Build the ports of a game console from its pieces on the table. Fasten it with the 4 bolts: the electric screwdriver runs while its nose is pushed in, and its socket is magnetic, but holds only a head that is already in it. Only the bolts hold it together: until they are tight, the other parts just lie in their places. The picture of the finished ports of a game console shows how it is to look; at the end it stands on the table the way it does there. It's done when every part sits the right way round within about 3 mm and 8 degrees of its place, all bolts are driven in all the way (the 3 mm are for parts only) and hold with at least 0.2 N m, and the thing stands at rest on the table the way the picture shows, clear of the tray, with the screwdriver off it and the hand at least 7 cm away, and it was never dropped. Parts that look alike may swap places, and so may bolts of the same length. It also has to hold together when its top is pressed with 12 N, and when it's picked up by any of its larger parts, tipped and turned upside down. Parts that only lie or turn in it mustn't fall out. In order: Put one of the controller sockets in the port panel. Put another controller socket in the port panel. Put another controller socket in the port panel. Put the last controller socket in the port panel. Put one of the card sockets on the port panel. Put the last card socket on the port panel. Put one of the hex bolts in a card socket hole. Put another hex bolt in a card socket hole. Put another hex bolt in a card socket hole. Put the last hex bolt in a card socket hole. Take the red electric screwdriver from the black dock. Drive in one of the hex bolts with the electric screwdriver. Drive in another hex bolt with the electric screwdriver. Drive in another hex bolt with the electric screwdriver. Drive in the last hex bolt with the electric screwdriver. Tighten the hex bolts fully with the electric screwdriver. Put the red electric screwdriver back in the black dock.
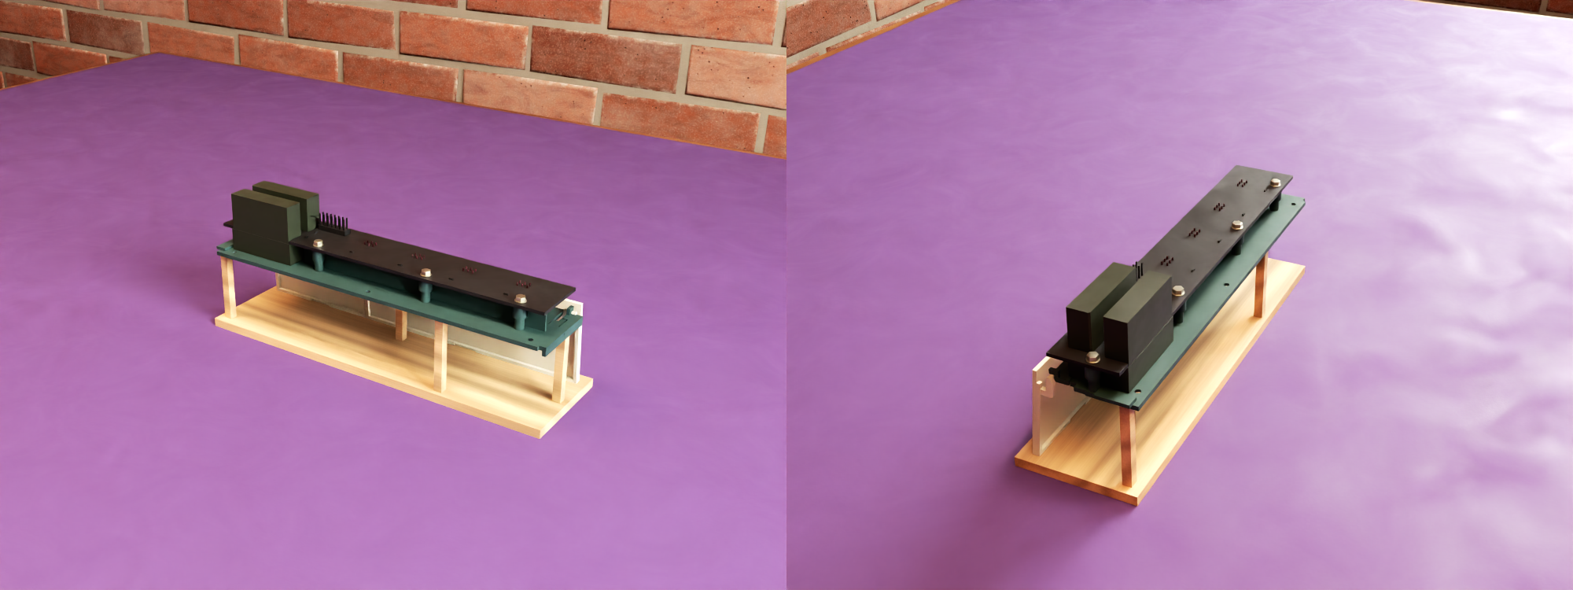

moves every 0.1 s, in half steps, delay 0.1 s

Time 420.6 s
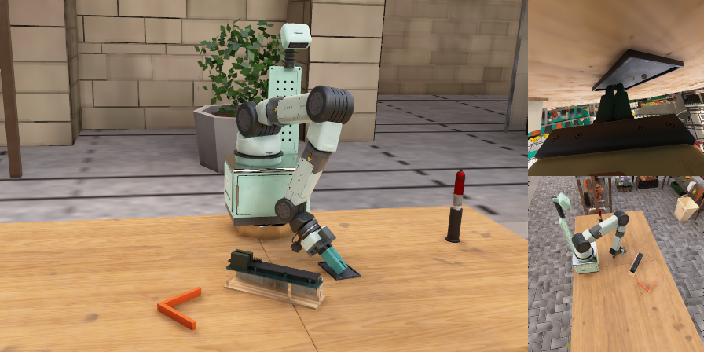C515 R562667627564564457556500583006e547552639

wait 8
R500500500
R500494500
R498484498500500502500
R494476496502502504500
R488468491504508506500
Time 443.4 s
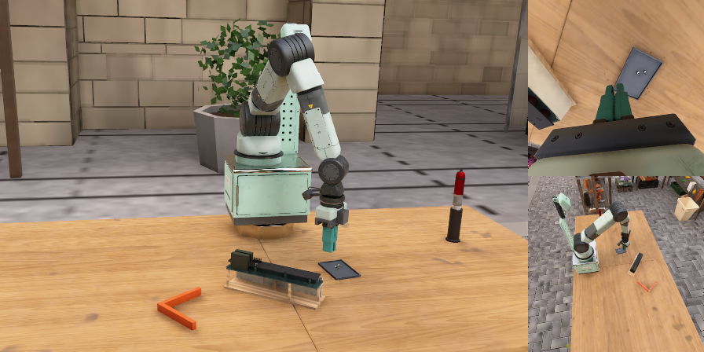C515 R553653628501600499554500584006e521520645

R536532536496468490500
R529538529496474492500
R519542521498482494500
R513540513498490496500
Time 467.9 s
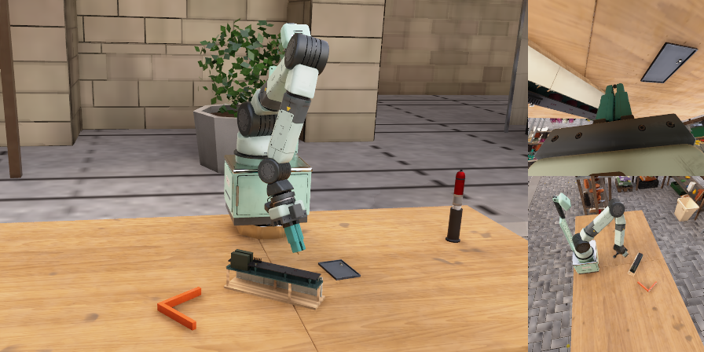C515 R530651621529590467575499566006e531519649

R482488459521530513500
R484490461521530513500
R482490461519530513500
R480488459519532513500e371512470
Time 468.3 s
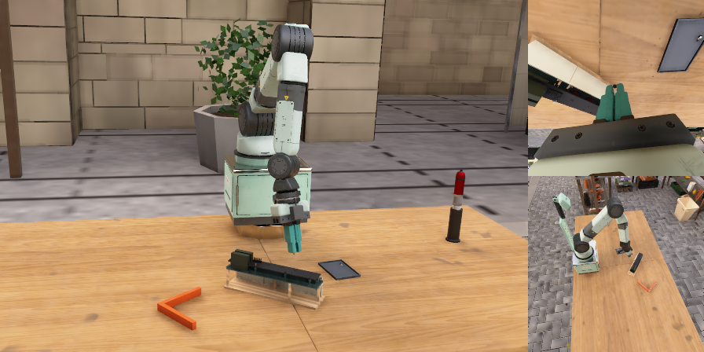C515 R527648613514596477588499548006e518513649

R484486461522530509500
R486486463524530507500
R486486465524530505500
R487488467526530503500
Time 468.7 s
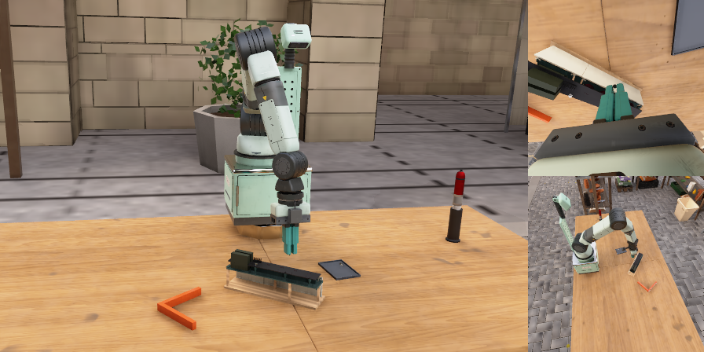C515 R523646605503599490596500527006e495517644

R488490465526532503500
R490492465524530503500
R490492465524530501500
R490492463526530499500
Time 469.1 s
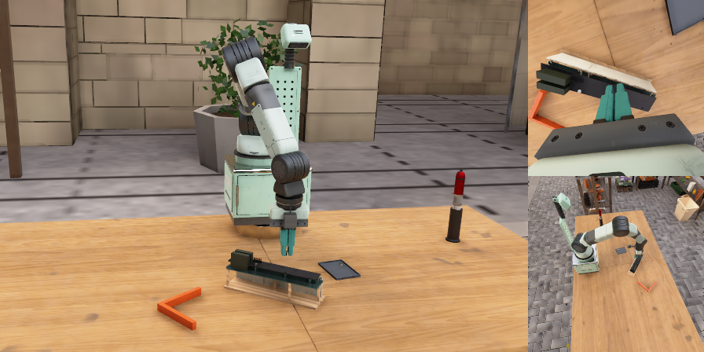C515 R520643598500600507600500505006e488525639

R490492463524530499500
R490494461524532497500
R492496462524530495500
R492500464524530495500
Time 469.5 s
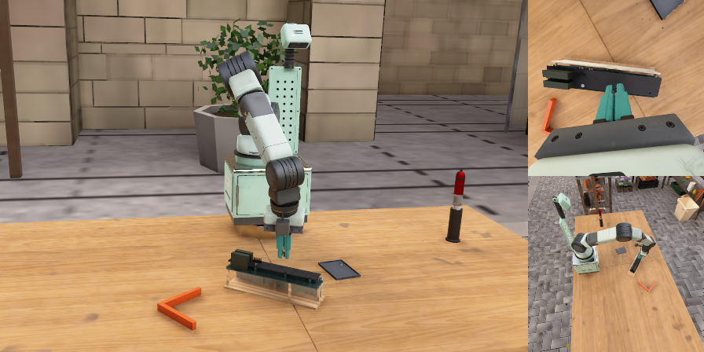C515 R518641589506596527598499480006e486538632

R495504470520528495500
R499510478518524495500
R502518490514518495500
R508524504508512496500
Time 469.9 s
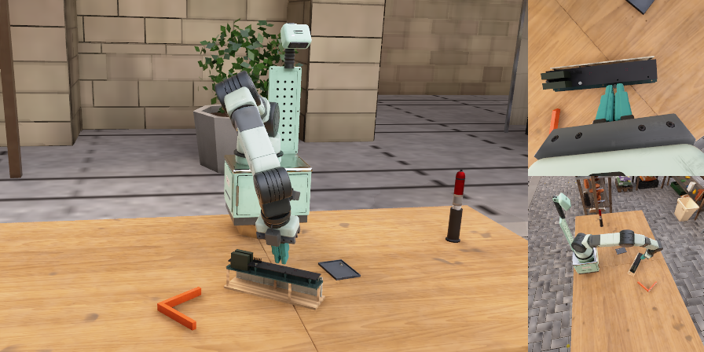C515 R517642583516591539593500462006e486549628

R509526514
R511524519
R507518514500500500500
R504510508
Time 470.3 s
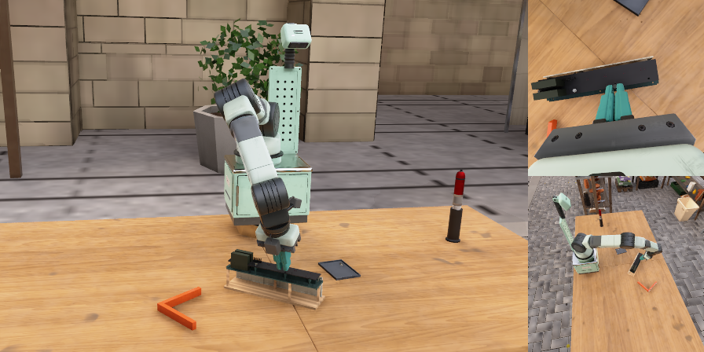C515 R519647586518590540591500459006e486550627

hold
R500502502
hold
hold
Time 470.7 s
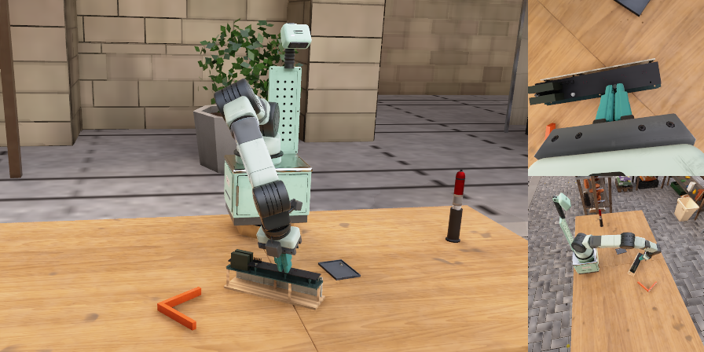C515 R519648587518590540591500459006e486550627

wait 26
R498502498
R498506498
R498508498
R498508498
hold
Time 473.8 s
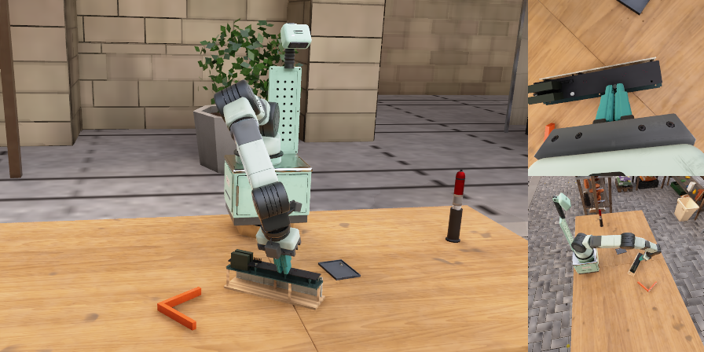C515 R519649587518590540591500459006e486551627

R498502498
R500502498
hold
R502502500
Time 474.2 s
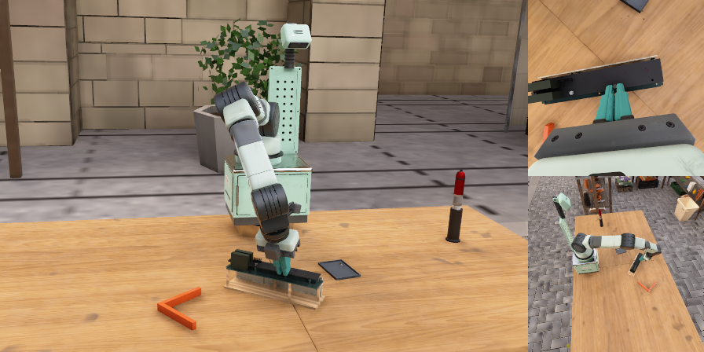C515 R518650586518590540591500459006e486552627

R500502500
R498502502
R496500500
hold
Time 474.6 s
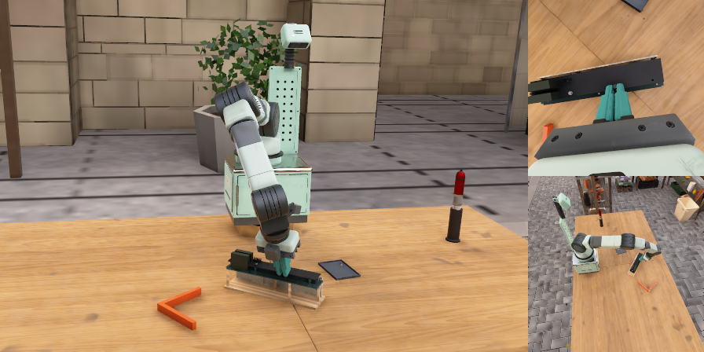C515 R518651586518590540591500459006e486552627

hold
R502502500
R502502498
R504504498
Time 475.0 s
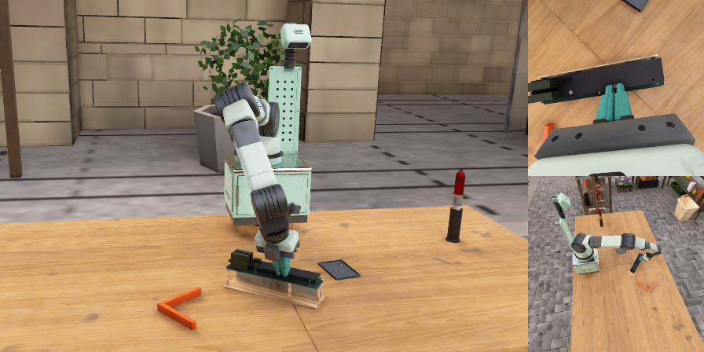C515 R518650586518590540591500459006e485552627

hold
hold
hold
hold
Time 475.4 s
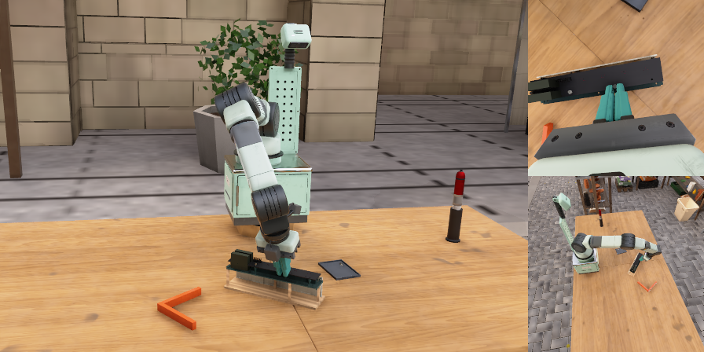C515 R519650586518590540591500459006e486553627

hold
hold
hold
hold
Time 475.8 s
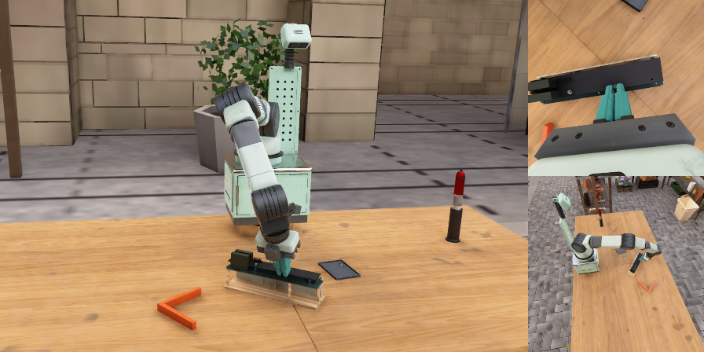C515 R519650586518590540591500459006e486553627

hold
hold
hold
hold
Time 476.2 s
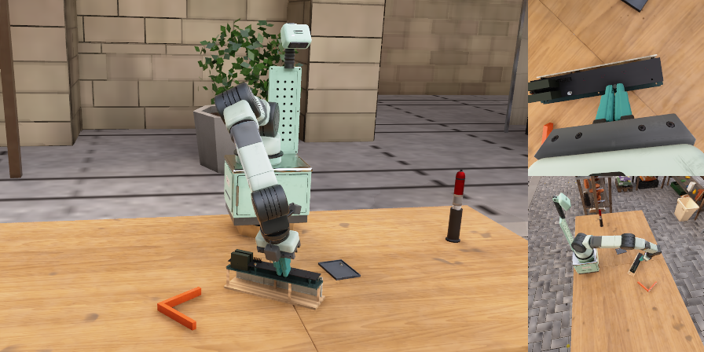C515 R519650586518590540591500459006e486553627

hold
hold
hold
hold
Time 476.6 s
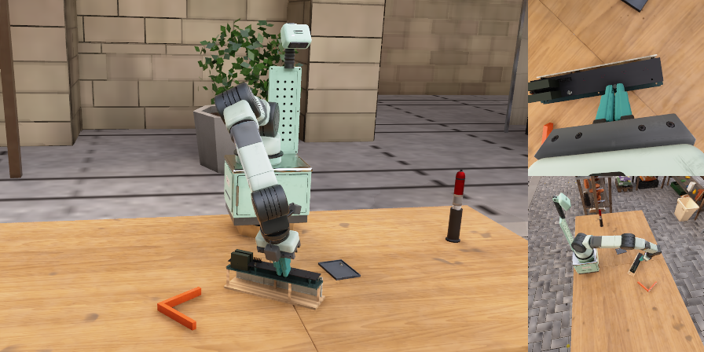C515 R519650586518590540591500459006e486553627

hold
hold
hold
hold
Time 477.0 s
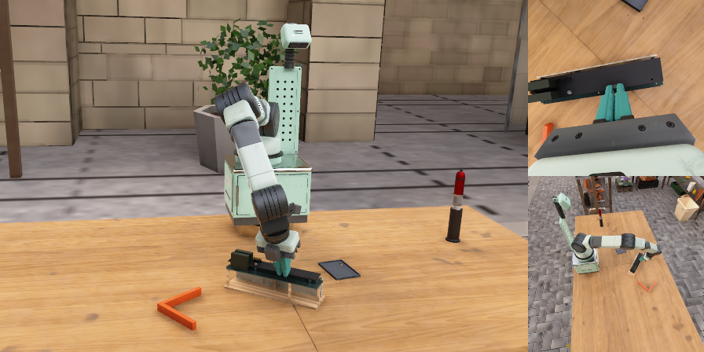C515 R519650586518590540591500459006e486553627

hold
hold
hold
hold
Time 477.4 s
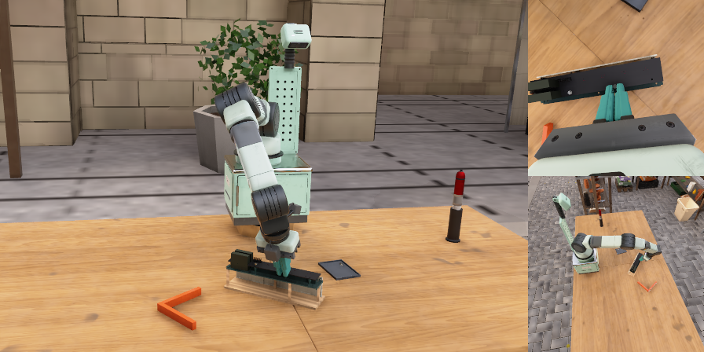C515 R519650586518590540591500459006e486553627

hold
hold
hold
hold
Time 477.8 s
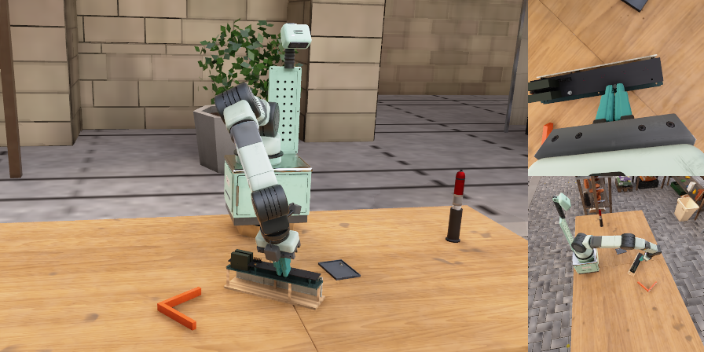C515 R519650586518590540591500459006e486553627

hold
hold
hold
hold
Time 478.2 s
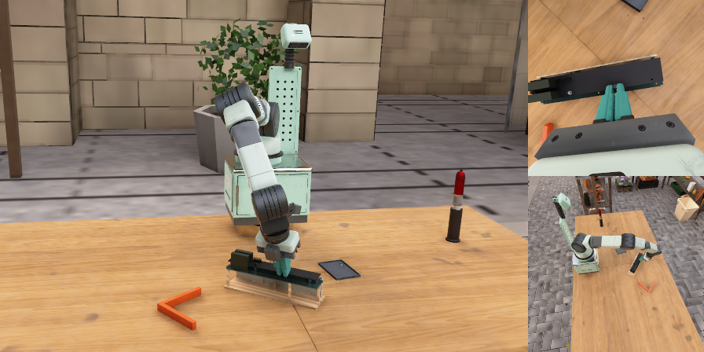C515 R519650586518590540591500459006e486553627

hold
hold
R502502502
hold
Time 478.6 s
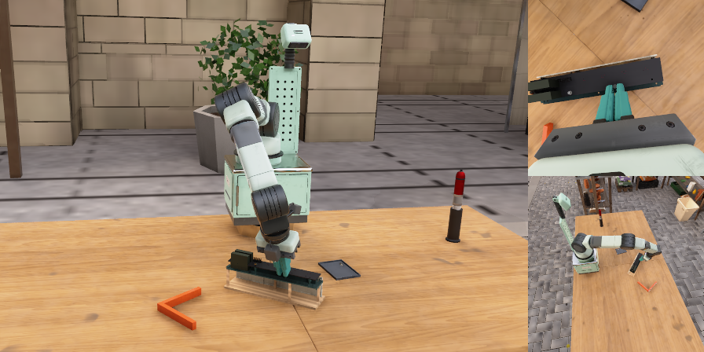C515 R519650586518590540591500459006e486553627

hold
hold
R498504502
hold
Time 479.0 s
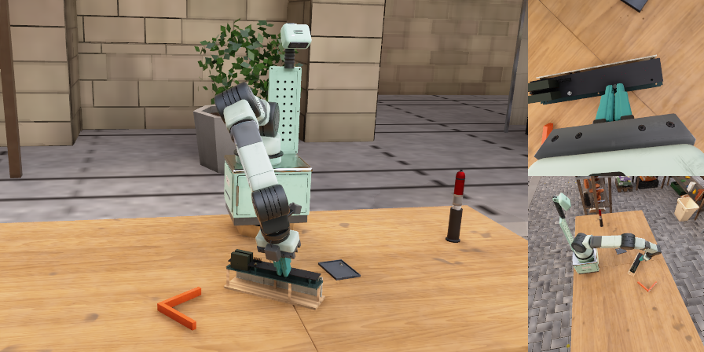C515 R519650586518590540591500459006e486553627

R496504502
R498500498
hold
R502498498
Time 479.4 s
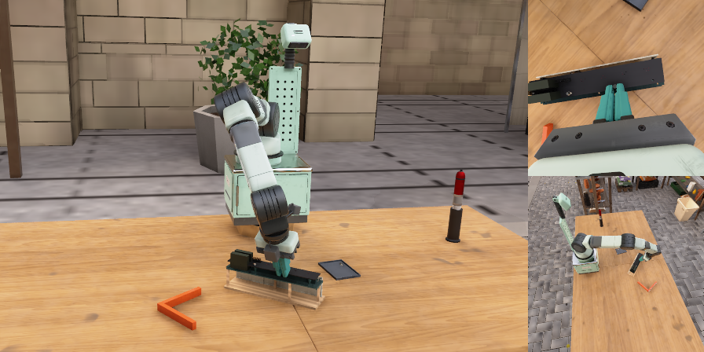C515 R518651586518590540591500459006e486553627

R504500500
hold
R502500502
R500498502
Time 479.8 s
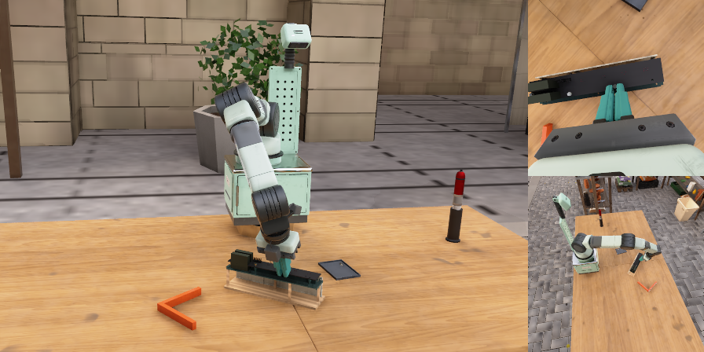C515 R519651586518590540591500459006e486553627

R498498502
hold
R498500500
hold
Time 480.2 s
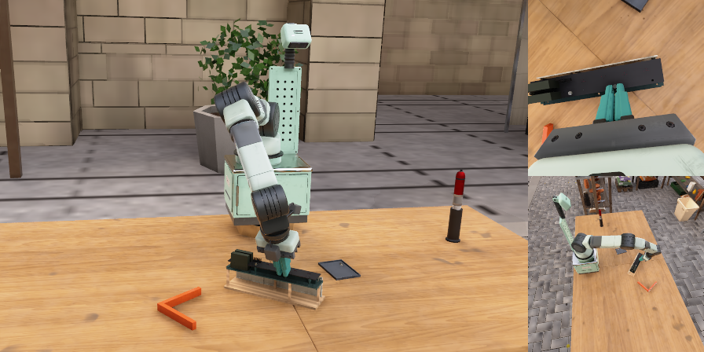C515 R519651586518590540591500459006e486552627

hold
R500498500
hold
hold
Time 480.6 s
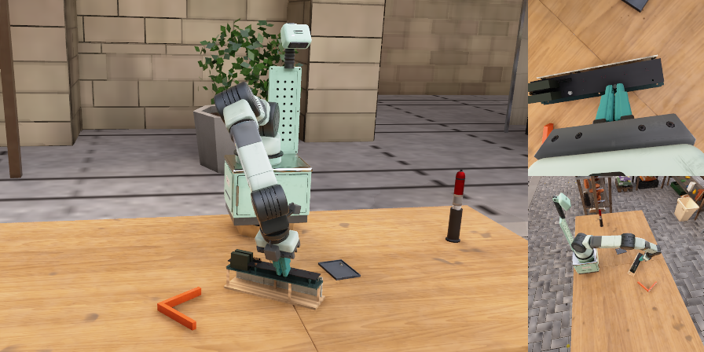C515 R518650586518590540591500459006e486552627

hold
hold
hold
hold
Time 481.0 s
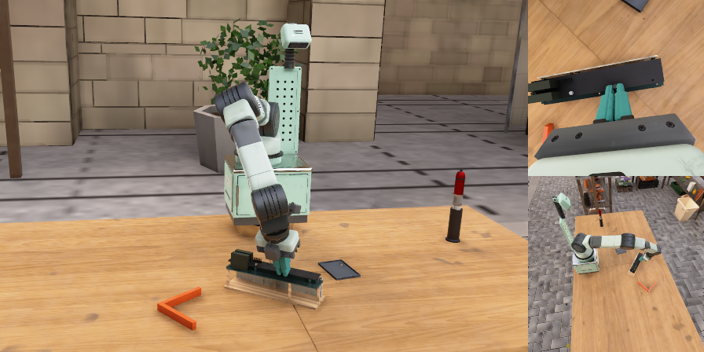C515 R518650586518590540591500459006e486552627

hold
R500502500
hold
R500504498
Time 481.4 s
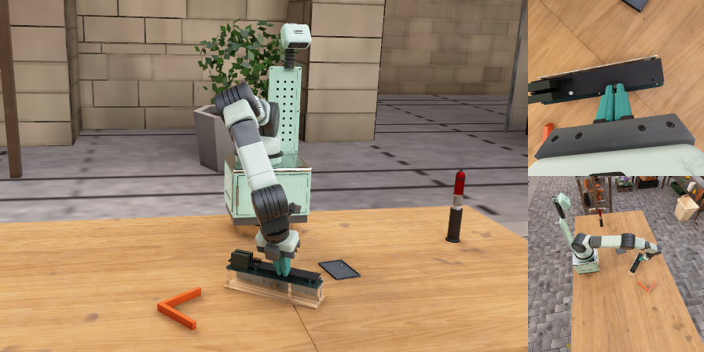C515 R518650586518590540591500459006e486552627

R500506498
R502506500
R502504502
hold
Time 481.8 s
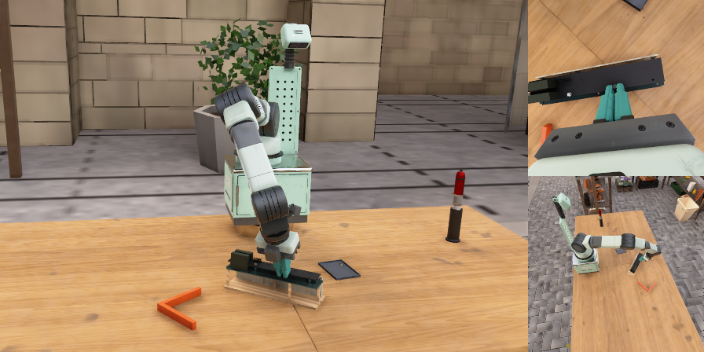C515 R519651586518590540591500459006e486553627

hold
hold
hold
hold
